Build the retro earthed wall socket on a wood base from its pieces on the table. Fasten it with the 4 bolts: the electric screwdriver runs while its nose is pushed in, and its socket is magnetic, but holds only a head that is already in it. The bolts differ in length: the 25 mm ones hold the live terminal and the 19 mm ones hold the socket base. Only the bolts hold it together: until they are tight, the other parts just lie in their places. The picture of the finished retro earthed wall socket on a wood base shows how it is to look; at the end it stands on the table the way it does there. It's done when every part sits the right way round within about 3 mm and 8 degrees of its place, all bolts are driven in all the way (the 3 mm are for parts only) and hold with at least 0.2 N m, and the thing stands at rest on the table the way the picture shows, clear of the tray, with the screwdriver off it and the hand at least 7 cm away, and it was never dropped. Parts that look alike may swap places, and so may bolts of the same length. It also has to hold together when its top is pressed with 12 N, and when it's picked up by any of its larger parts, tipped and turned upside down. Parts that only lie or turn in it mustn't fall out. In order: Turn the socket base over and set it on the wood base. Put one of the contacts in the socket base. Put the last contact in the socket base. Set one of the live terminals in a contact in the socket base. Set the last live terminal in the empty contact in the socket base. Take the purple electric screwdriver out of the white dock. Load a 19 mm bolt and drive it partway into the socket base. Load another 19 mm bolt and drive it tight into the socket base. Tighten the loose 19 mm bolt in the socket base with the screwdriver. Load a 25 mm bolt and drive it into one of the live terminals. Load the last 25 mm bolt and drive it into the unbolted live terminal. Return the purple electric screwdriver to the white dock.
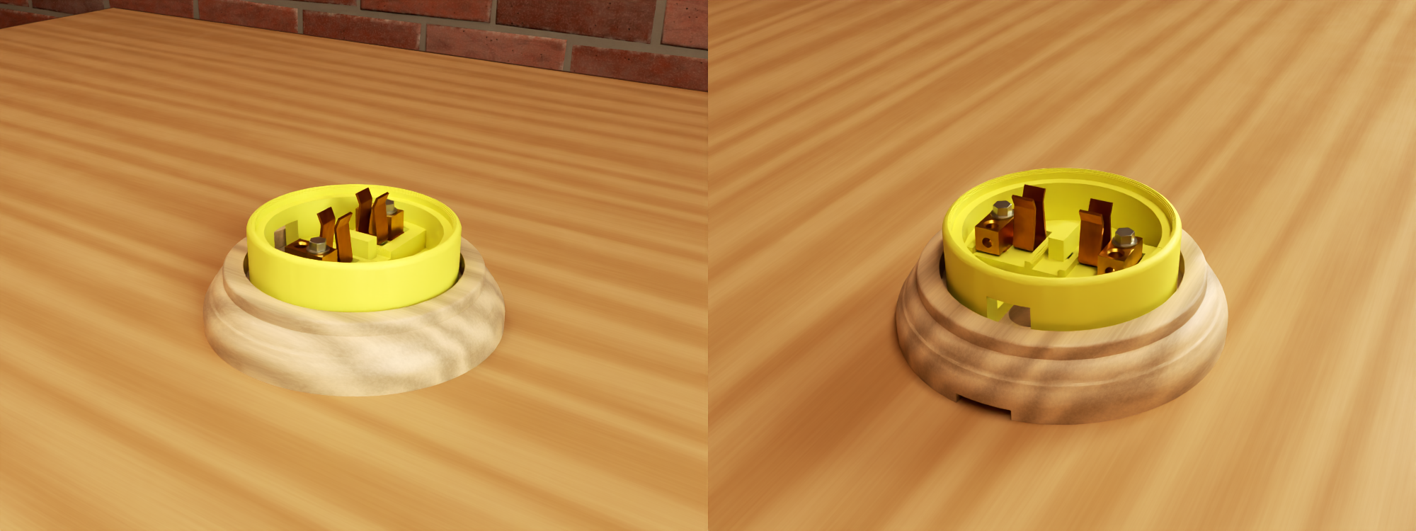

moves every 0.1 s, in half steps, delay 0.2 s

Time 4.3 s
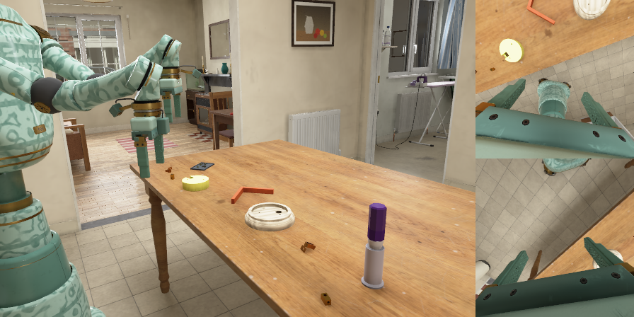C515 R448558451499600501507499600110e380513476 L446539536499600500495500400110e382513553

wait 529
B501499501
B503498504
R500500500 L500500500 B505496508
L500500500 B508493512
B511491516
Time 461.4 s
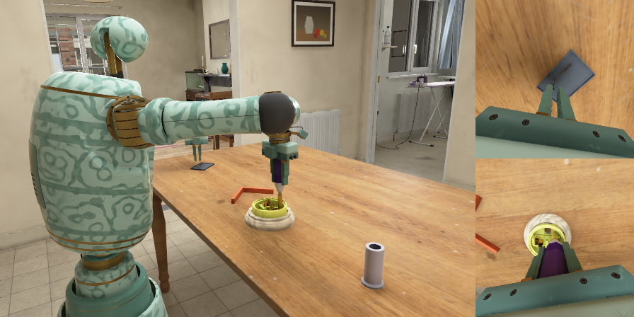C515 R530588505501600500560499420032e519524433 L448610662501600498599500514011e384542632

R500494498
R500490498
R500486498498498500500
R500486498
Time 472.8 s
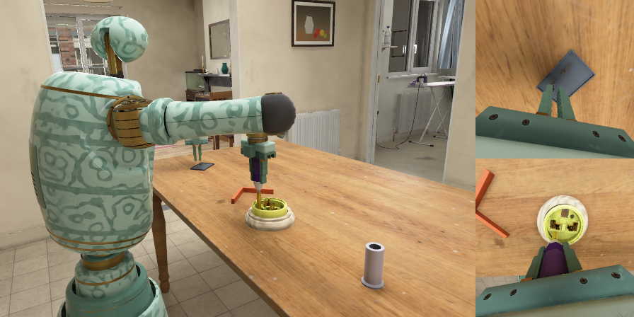C515 R513588510501600500563499423032e520527438 L448610662501600498599500514011e384542632

hold
R500500498
R500496498
R500494498500496500500
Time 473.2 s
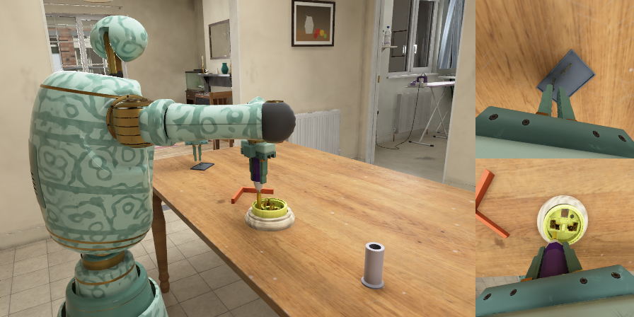C515 R514588510501600500563500422032e519529438 L448610662500600498599500514011e384542632

R500494498500492500500
R500490500
R500486500
R498486500
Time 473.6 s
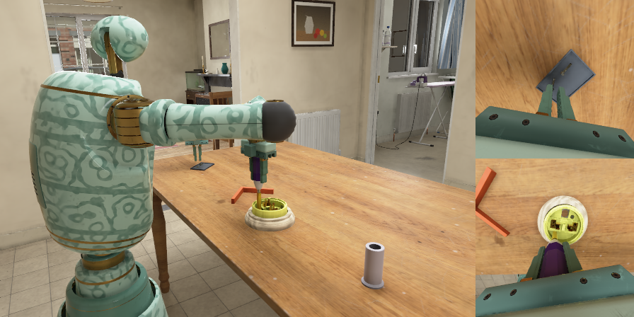C515 R514587510500600500566500425032e519529437 L448610662500600498599500514011e384542632

R498490500
hold
hold
hold
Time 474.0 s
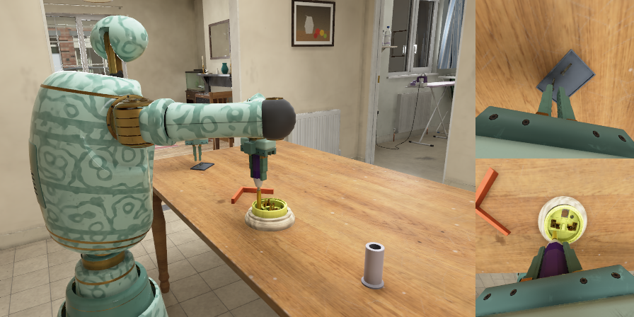C515 R514585510501600500566500425032e519528438 L448610662500600498599500514011e384542632

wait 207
R500494498 L500500500
R500480498 L498512498
R500464498 L495524497
R498454498 L496528499
R498456498 L498526500
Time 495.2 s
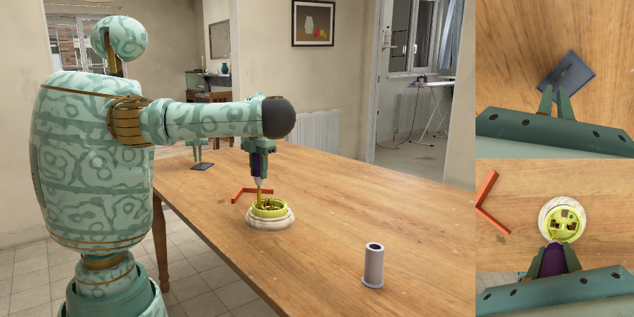C515 R514582510501600500566500425032e519526437 L448612662500600498599500513011e384543632

R500472500 L500522498
L500518498
L498510500
R498498498
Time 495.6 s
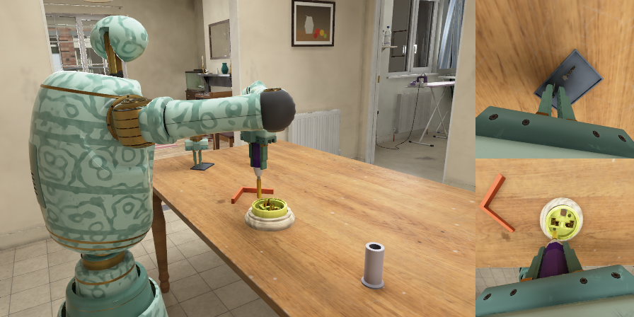C515 R514576510501600500566500425032e519523437 L448617662500600498599500513011e385545631

hold
hold
L500498498500500500489
hold
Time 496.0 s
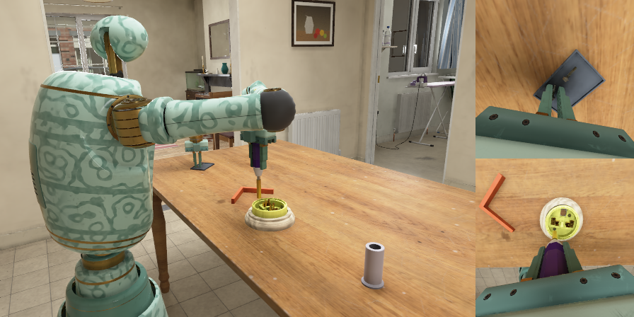C515 R514576510501600500566499425032e519523437 L448618662500600498599500513011e385545631

hold
hold
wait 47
R497494505 L498492500
R489490516505500503500 L500478500
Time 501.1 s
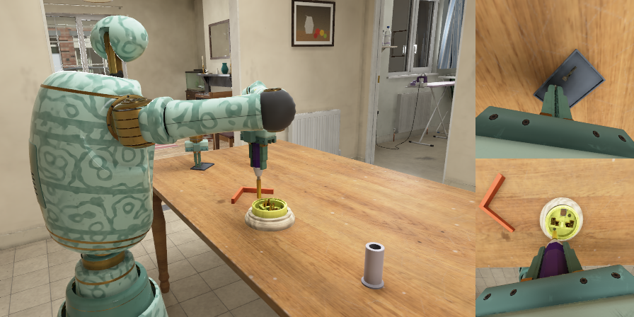C515 R514576510501600500566500425032e519523437 L448618662500600498599500513004e385545631

R478486535514500507500 L504464487498498498500
R467480558520500510500 L511452461491494496500
R456476576525500513500 L520446437484490491500
R448474588530500517500 L527448419478488490500
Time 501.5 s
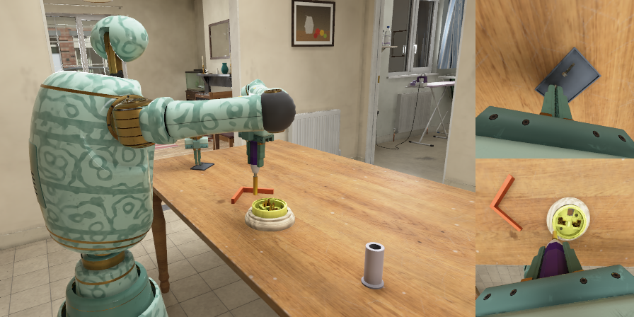C515 R510574517496600508565509425032e520525440 L449611659502600496599499515004e383543632

R447476592532500518500 L532456404473486489500
R447478592532500518500 L534462395471486487500
R447482594532500518500 L536468393471486487500
R448482596532500518500 L536470393469486490500
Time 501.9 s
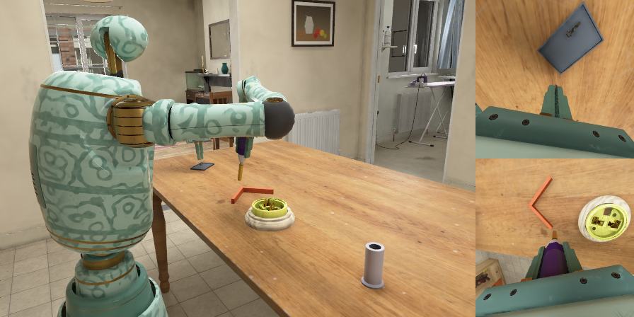C515 R499570535484595528563532429032e520531449 L455602640511597481597494525004e380540632

R453486591532500516500 L536472393469486490500
R456494584527500515500 L538476393469486490500
R460504567520500510500 L540480392467486490500
R474516544511500506500 L540482392467486490500
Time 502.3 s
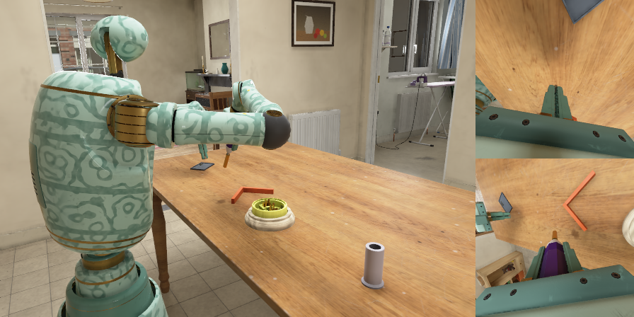C515 R489568554473584547558553438032e519540460 L463596619521591463593493536004e380541632

R486518521 L539486390467486490500
L538490393467486490500
R498500500 L537498397470488492500e522520496
L536506403472490493500
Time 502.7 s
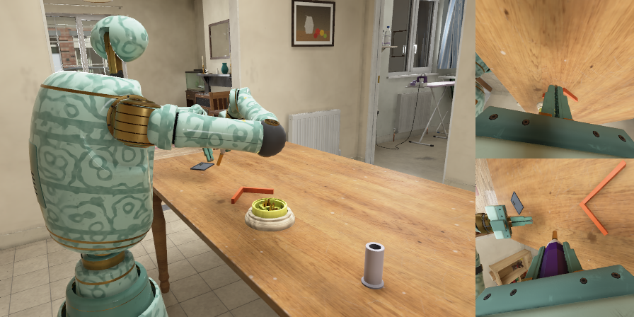C515 R486571560471581551557557441032e518544464 L471594598531579447588497547004e383544632

L533514418478492494500
L524522444487496496500
L515520471
L506510487
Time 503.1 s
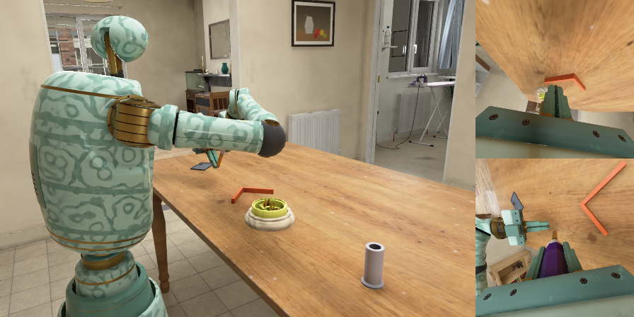C515 R486571560471581551557557441032e518544464 L478596582536569437586501551004e388549630

hold
hold
hold
hold
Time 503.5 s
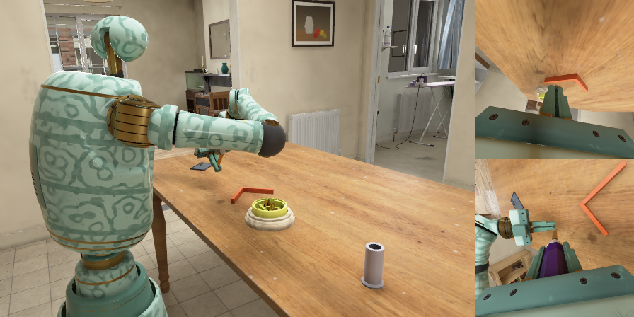C515 R486571560471581551557557441032e518544464 L479598580537569437586501551004e389550630

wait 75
R502502502502502502500
R507508505507502503500
R510514508509500502500
R510516510509500502500
R506514509507500503500
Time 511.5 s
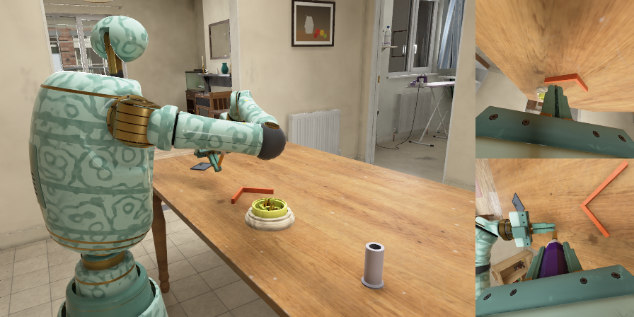C515 R487573562470579553555560442032e517547463 L479598580537569437586501551004e389550630

R500508508 L498498500
R495504507
R495504505
R498502502509480484500
